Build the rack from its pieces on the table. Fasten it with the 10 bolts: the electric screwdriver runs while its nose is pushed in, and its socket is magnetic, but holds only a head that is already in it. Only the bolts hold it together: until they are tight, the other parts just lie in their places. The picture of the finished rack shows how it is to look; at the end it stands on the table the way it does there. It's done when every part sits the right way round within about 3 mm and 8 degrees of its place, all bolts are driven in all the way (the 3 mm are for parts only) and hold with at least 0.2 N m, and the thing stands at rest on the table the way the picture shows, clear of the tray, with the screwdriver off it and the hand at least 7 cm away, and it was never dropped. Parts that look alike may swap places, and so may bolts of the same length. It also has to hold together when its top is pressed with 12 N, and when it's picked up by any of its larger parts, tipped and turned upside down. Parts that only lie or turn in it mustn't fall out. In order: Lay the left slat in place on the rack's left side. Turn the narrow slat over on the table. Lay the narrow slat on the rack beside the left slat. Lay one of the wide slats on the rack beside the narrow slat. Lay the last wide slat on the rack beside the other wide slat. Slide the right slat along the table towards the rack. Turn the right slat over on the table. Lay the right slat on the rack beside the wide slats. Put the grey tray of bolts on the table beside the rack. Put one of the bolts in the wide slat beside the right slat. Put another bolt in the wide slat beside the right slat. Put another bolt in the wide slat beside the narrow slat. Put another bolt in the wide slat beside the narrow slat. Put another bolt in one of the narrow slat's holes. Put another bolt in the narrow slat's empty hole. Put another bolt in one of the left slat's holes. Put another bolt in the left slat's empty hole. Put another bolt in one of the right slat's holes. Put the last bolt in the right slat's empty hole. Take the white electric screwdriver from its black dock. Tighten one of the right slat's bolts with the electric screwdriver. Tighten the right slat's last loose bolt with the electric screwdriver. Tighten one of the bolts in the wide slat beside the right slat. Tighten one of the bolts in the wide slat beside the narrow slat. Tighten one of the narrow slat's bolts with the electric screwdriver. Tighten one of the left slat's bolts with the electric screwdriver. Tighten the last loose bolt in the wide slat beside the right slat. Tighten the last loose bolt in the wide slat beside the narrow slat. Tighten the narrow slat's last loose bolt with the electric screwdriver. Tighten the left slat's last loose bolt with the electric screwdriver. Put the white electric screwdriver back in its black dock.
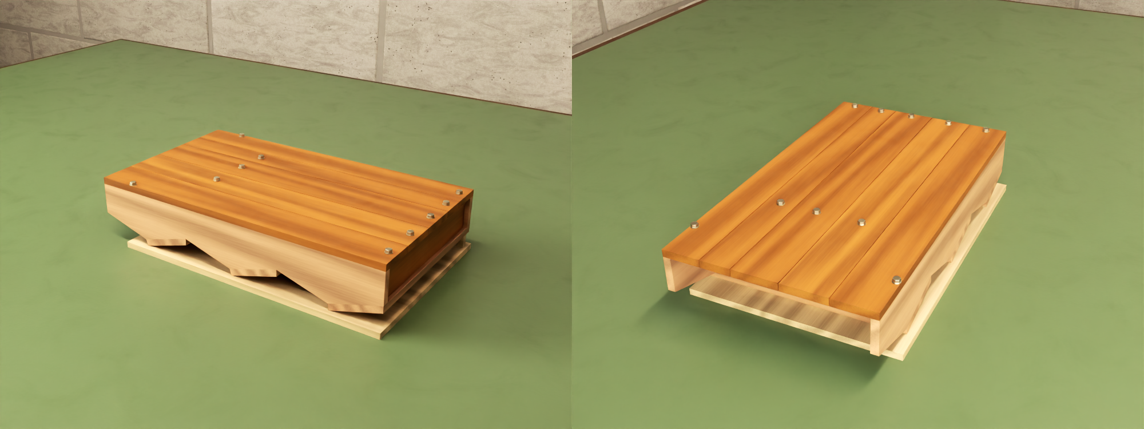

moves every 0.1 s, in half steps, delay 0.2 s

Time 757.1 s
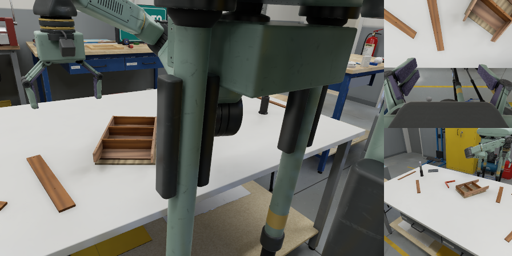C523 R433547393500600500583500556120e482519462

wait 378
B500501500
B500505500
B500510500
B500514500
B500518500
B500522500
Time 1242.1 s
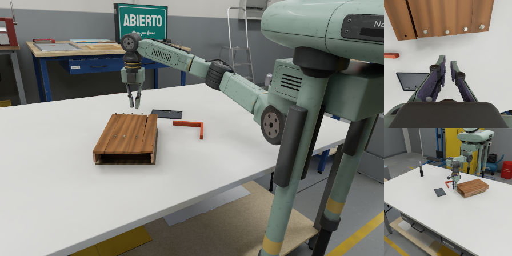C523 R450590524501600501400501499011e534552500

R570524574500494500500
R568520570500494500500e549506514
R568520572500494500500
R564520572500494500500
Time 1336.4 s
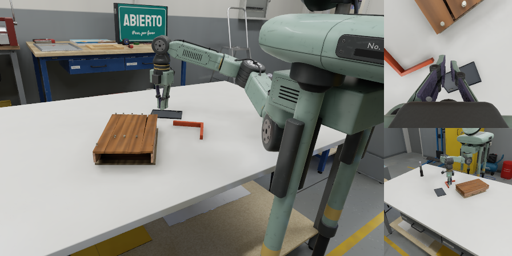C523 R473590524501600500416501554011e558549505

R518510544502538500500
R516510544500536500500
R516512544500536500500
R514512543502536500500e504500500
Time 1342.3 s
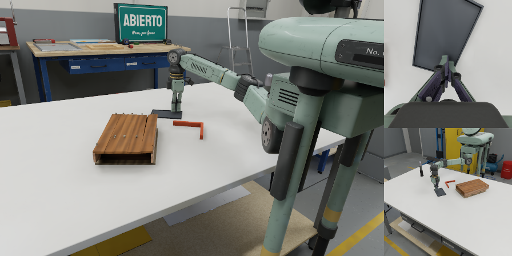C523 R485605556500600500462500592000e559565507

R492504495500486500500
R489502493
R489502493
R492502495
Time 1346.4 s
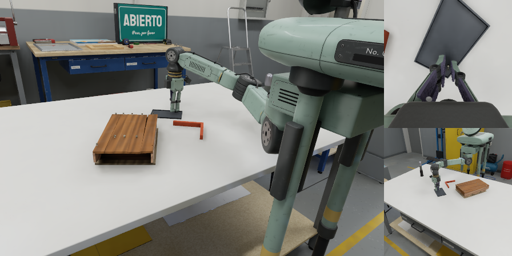C523 R483604554500600500448500585011e557564507

R502502502500484500500
hold
hold
hold
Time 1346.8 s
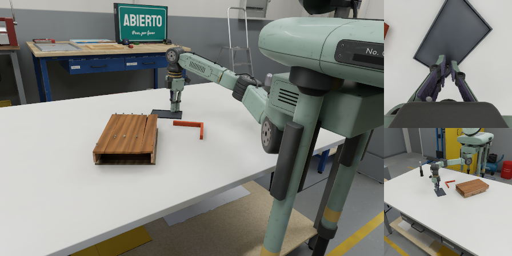C523 R483604555500600500440500580011e557565507

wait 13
R502502500
R502506500
R504512500
R502514500
R502514500
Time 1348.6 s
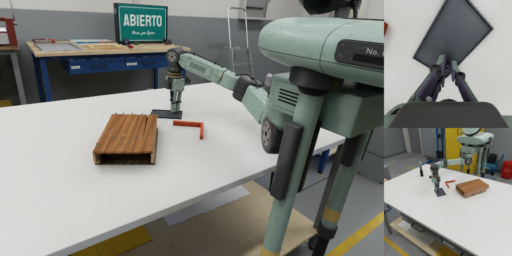C523 R484605555500600500440500580011e558565507

hold
R500504500500500500489
hold
hold
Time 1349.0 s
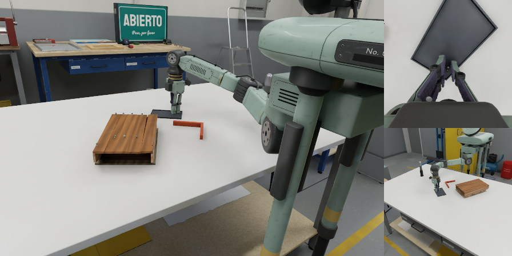C523 R484607555500600500440500580010e558566507

hold
hold
hold
hold
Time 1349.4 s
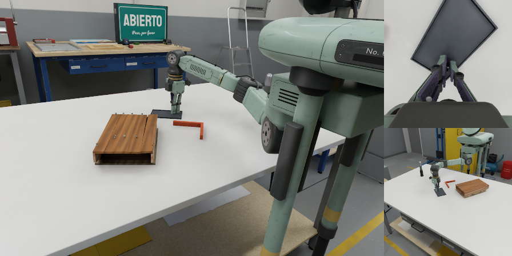C523 R484607555500600500440500580006e558566507

hold
hold
hold
hold
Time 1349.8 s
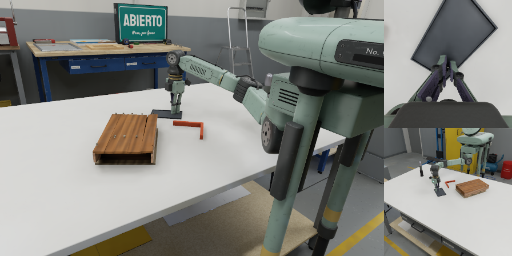C523 R484607555500600500440500580006e558566507

hold
hold
Re470576495
hold
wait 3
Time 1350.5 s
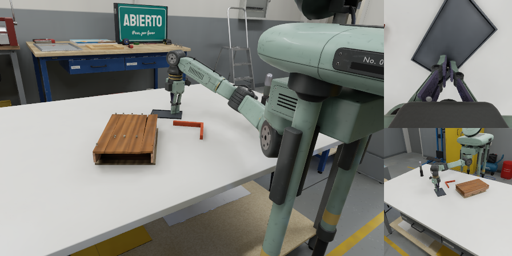C523 R484607555500600500440500580006e554576507

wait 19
R500494500
R498480498e502476500
R493466483500492500500e508458501
R486458459500478500500e514450501
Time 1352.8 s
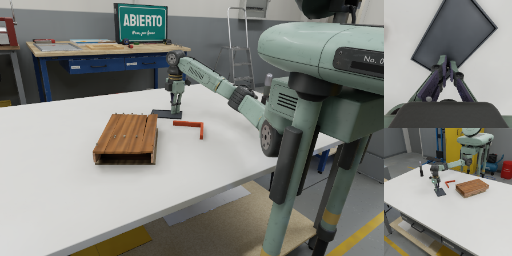C523 R484606555500600500440500580006e554574507

R479464440500468500500e514454499
R474472429498464498500e512454497
R472474425498460498500e509450493
R473476421498460500500e505448488
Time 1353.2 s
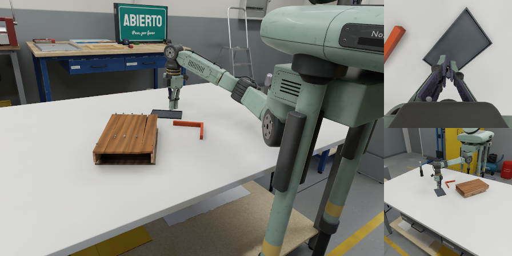C523 R481598546500600500428500569006e558564507

R471476421498460500500e501444484
R471474423498462500500e494440477
R469472423498462500500e486446471
R471472419498460500500e483464468
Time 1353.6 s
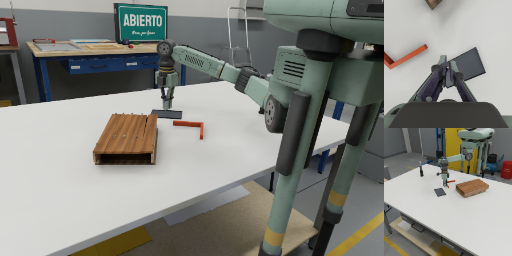C523 R475593529501600500411501546006e558553507

R473474417498460500500e479480466
R475474422498460500500e475486464
R473476419498460500500e471486461
R473480417498462500500e469490459
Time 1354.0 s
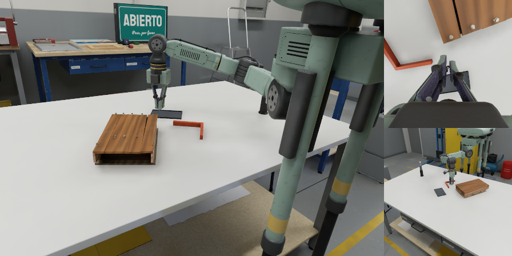C523 R469587512502600500402502518006e554547507

R475488422498462500500e469492459
R476498432498462500500e473498460
R482514450498468500500e481506462
R489530467e493514467
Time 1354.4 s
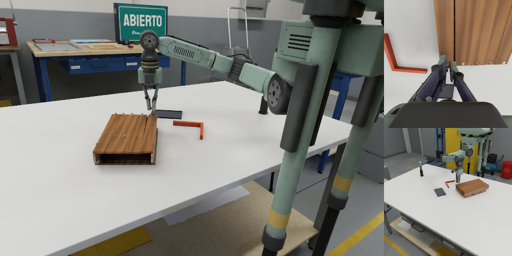C523 R463584496503600500401503490006e547546505

R495534484e502514472
R499528492500500500500e506510474
R500516498e506506476
Re506502476
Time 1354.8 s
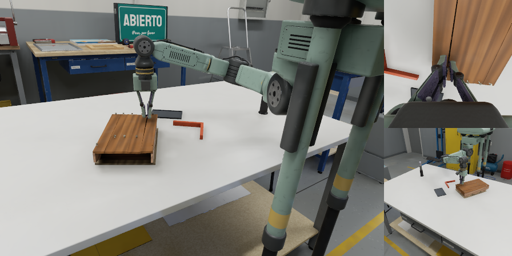C523 R461589490503600500402503479006e546549505

Re506500476
Re506498476
R500500500e504498476
Re504496476
Re504498476
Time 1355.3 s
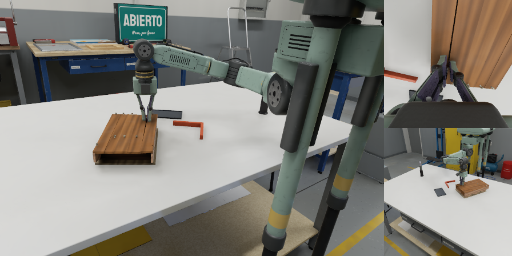C523 R461591489503600500402503479006e546550505

Re506498476
Re506498476
Re506496476
Re504498476
R500496500
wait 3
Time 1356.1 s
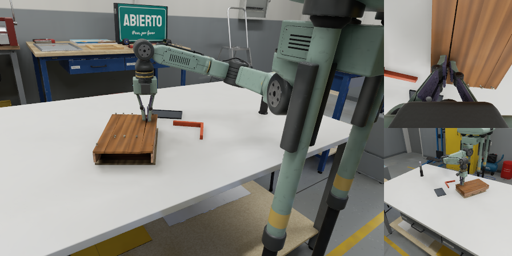C523 R461590489503600500402503479006e546549505

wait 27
R502500500
hold
R502500500500500500514
R500498500500500500505
hold
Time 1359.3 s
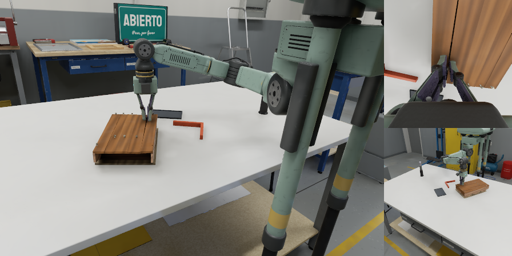C523 R461590489503600500402503479006e546549505

hold
hold
R500502502
R499500506
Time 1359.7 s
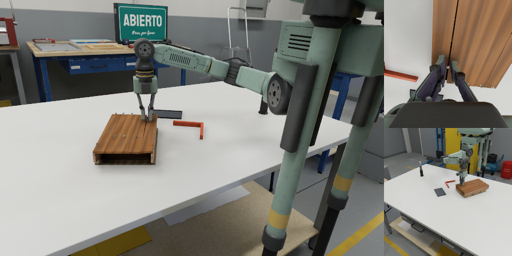C523 R461590489503600500402503479011e546549505

R499500506
hold
hold
hold
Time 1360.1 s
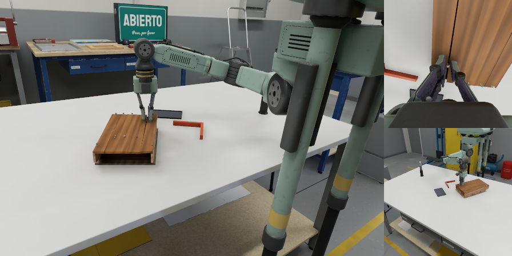C523 R461590490503600500402503479011e546549505

Re483568486
hold
hold
hold
hold
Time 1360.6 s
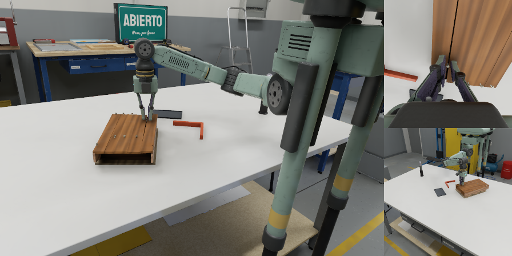C523 R461590490503600499402502479011e544558503

hold
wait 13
R500500500500500502500
R500502500
R500504500
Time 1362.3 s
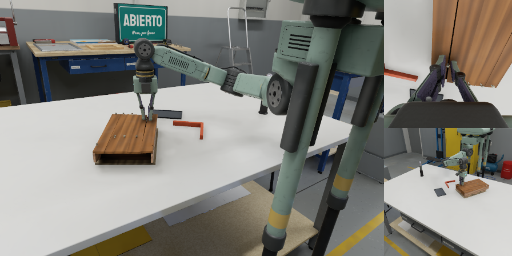C523 R461590490502600500402502479011e544558503

R500506500
R500506500
R500504500
hold
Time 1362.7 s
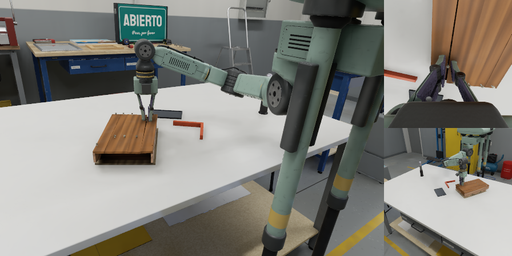C523 R461591490502600500402502479011e545559503

hold
hold
hold
Re491532491
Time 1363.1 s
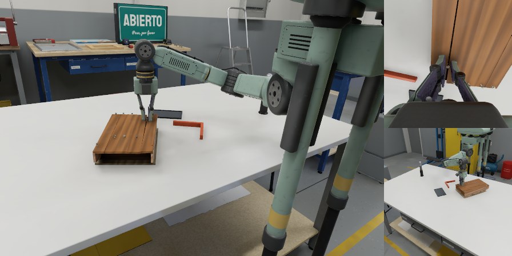C523 R461591490502600500402502479011e545559503

hold
hold
hold
hold
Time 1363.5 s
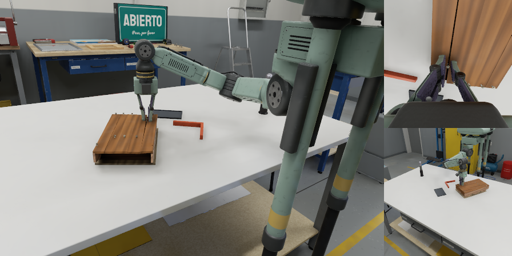C523 R461591490502600500402502479011e543562502

hold
hold
hold
hold
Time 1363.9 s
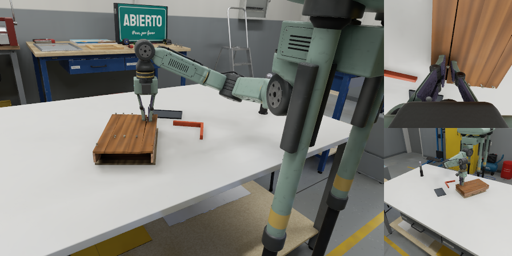C523 R461591490502600500402502479011e543562502

hold
hold
hold
hold
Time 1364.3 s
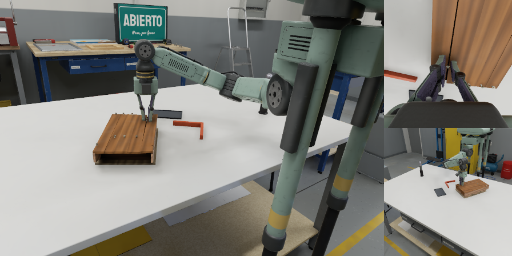C523 R461591490502600500402502479011e543562502

hold
R500504500500500500496
hold
hold
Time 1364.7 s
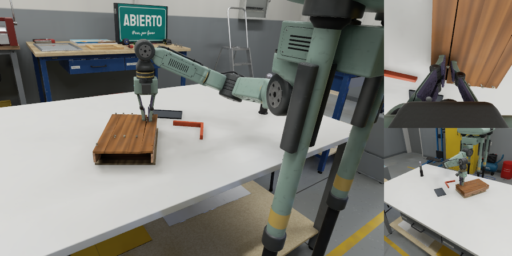C523 R461591490502600500402502479009e543562502

hold
hold
hold
hold
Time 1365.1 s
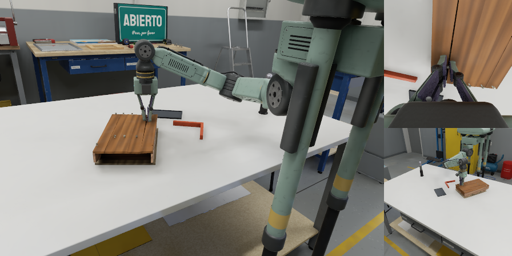C523 R461591490502600500402502479006e543563502

R500498500
R500494500
R500490500
R500486500
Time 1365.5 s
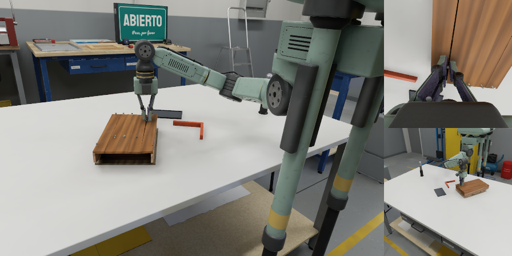C523 R461591490502600500402502479006e543562502

R500484500
R500484500
R500490500
hold
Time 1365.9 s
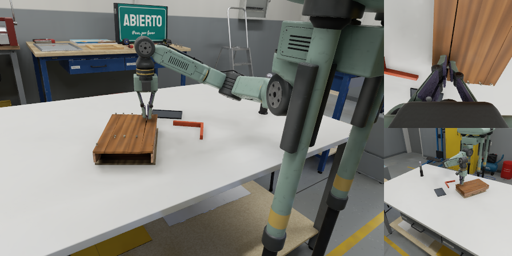C523 R461588490502600500402502479006e543561502

hold
hold
hold
hold
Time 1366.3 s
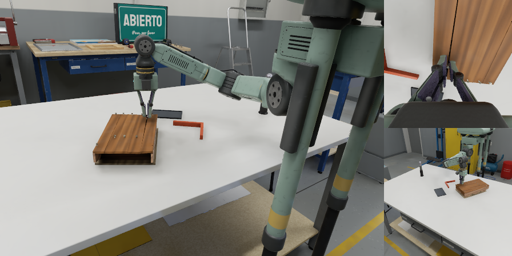C523 R461587490502600500402502479006e543561502

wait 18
R504496498
R514484495500504502500e515484507
R531478489500508502500e537466515
R556488481502514502500e566452522
R566506476500516502500e580452523
R554526481498512502500e569468514
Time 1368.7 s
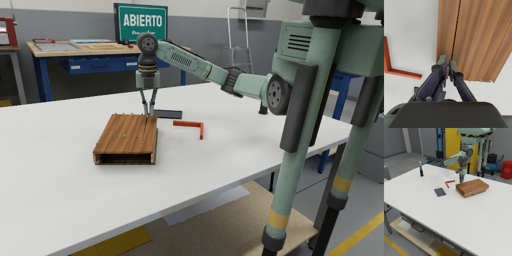C523 R466584488501600500401501483006e550554505

R535538487498508500500e548480506
R515534493e526486502
R504526498e512488501
R496512500e502484502
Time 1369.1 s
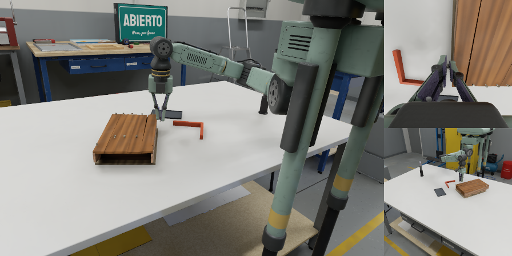C523 R476590485500600500400500491006e561549507

R492504499
R490502497e494490499
hold
hold
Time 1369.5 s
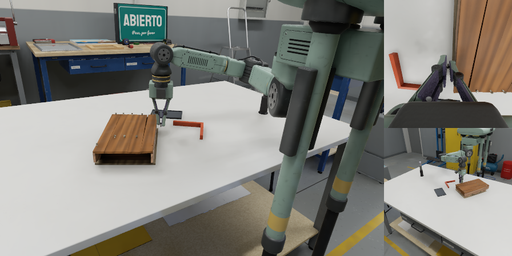C523 R475592485500600500400500491006e561547507

hold
R498500500
R500500500
R502500498
